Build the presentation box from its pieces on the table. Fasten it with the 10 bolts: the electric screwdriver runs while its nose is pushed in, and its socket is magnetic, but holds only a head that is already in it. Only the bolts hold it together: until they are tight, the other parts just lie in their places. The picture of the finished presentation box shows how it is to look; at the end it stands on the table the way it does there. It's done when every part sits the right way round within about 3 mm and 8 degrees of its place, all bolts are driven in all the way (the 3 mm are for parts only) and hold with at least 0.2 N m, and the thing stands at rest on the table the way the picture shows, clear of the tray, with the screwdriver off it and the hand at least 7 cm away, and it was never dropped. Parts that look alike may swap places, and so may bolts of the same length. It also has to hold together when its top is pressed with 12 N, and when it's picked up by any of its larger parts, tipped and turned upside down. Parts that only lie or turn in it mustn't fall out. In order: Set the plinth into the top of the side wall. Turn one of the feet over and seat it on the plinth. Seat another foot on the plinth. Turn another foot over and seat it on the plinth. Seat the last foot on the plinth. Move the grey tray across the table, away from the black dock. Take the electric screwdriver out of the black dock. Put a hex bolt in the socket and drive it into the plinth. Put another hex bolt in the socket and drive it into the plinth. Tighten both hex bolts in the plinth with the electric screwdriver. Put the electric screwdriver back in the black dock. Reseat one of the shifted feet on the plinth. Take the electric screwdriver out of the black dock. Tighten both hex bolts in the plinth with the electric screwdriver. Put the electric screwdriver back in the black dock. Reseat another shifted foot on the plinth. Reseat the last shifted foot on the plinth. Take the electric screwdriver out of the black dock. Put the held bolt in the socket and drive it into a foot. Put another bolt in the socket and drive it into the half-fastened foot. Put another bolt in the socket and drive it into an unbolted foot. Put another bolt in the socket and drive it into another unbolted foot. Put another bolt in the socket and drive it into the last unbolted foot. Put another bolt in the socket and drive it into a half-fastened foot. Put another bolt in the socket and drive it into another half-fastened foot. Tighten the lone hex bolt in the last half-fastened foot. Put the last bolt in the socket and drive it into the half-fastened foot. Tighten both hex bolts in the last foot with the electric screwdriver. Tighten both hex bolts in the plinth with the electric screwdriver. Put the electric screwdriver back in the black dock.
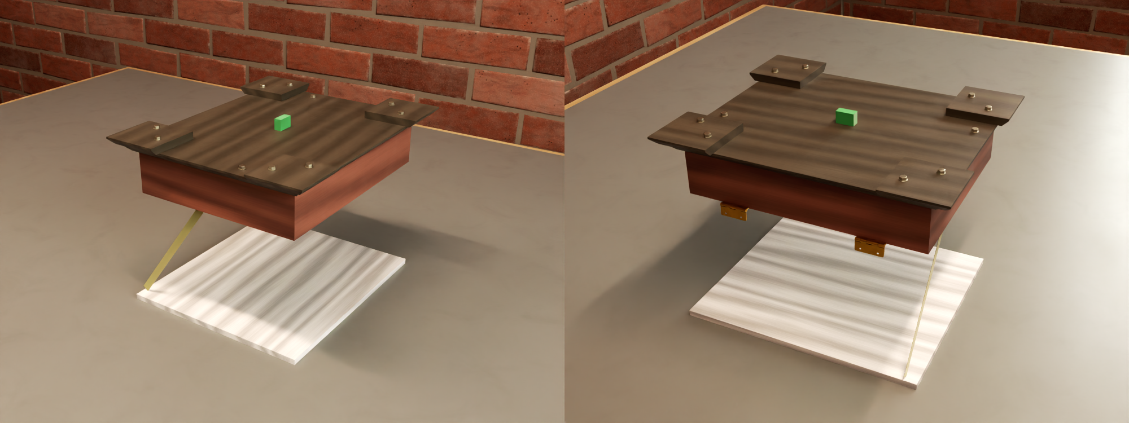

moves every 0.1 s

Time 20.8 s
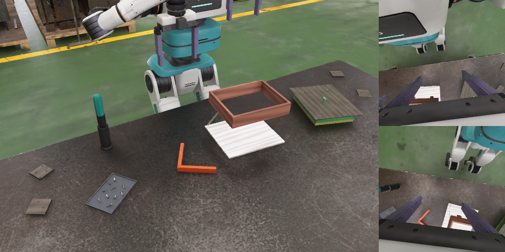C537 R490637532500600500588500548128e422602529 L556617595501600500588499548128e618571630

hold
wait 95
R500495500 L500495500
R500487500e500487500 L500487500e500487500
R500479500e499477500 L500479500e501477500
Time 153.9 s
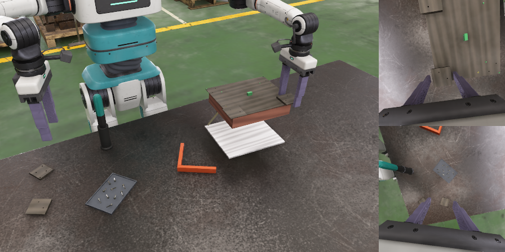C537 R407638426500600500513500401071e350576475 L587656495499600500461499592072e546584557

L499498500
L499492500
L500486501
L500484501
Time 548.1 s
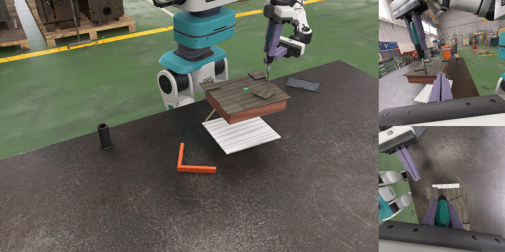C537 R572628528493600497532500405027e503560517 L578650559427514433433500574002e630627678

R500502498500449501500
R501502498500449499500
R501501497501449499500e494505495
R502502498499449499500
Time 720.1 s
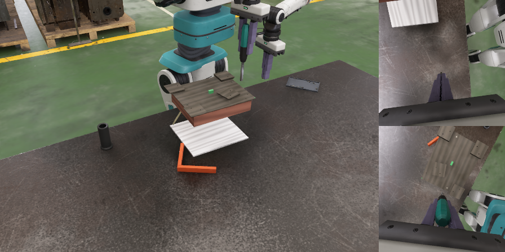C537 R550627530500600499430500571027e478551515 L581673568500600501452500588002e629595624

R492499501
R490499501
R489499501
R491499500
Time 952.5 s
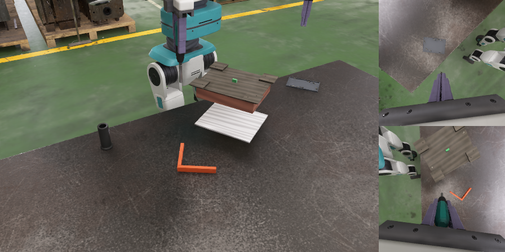C537 R494615508500600500535500406027e426573530 L635640637500600501401500515002e621593707

R528503539501516500500
R528502539500516500500
R527503537500516500500e518490495
R525506534501515499500
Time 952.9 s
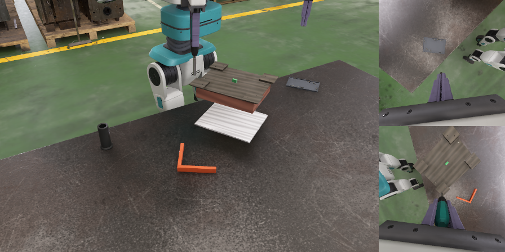C537 R506617525499600499511499401027e434570528 L635640637500600501401500515002e621593707

R519511526501511499500
R512514518501507500500
R506513511500504500500
R502510506500502499500
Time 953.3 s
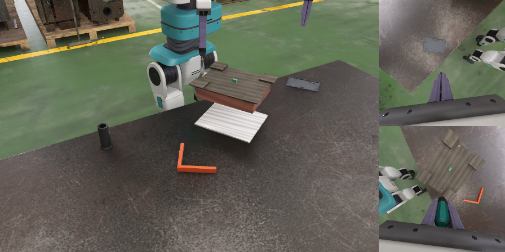C537 R512623534499600500499500400027e439569527 L635640637500600501401500515002e621593707

R500506502
hold
hold
hold
hold
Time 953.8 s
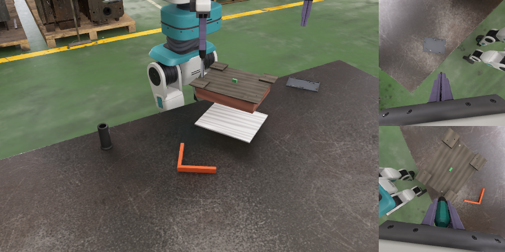C537 R512625535500600500498500400027e438570527 L635640637500600501401500515002e621593707

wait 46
R500500500
R500501500
R500502501
R500503501
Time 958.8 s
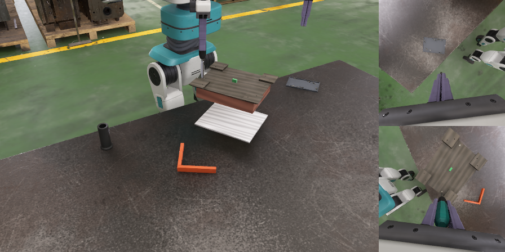C537 R512625535500600500498500400027e438571527 L635640637500600501401500515002e621593707

R500503501
R500502501
R500502500
hold
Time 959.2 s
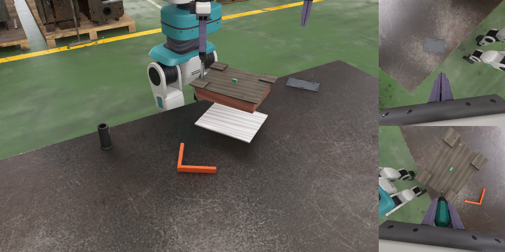C537 R512627535500600500498500400027e438571526 L635640637500600501401500515002e621593707

R500500500
R500500500
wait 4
R500499500
R500498500
R499496501
R499495501
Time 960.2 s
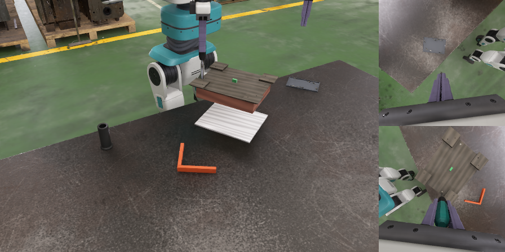C537 R511626535500600500498500400027e438571527 L635640637500600501401500515002e621593707

R501496501
R503498500
R504499500
R504499500
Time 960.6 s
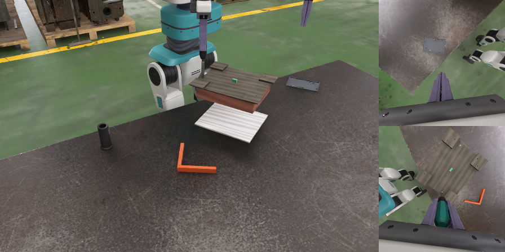C537 R512626535500600500498500400027e439571526 L635640637500600501401500515002e621593707

R504499500
R503499500
R502499500
hold
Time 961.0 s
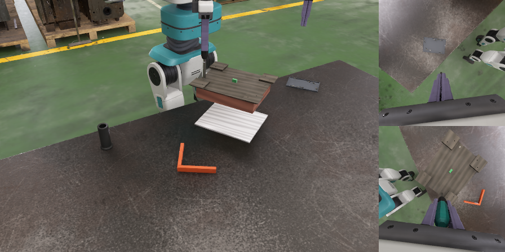C537 R514626535500600500498500400027e440570526 L635640637500600501401500515002e621593707

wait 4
R500500500
R500502500500501500500
R500503501500509500500
R500501501500520500500e500496501
